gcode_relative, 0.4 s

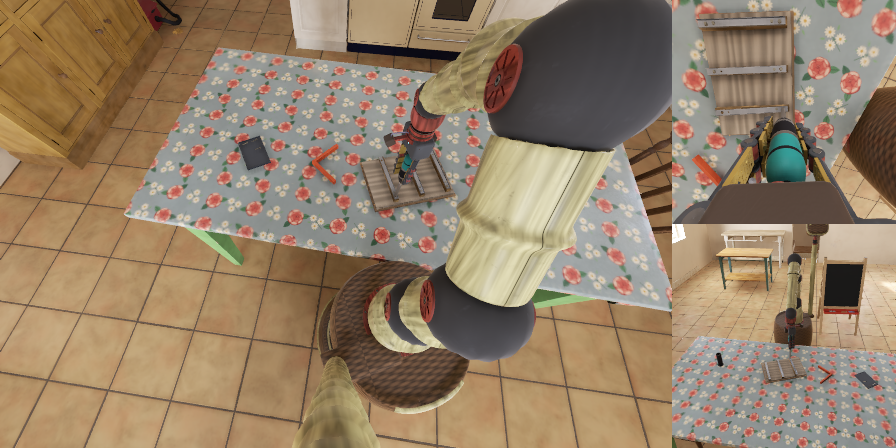R 419 -183 933, -1 1 -100, -100 9 1, 34. Base. Camera 31 171 1623, 38 -13 -91, -31 -95 0

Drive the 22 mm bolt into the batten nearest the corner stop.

G91 G1 X0.1 Y0.6 Z-2.1 A0.0 B0.0 C0.0 S0.0
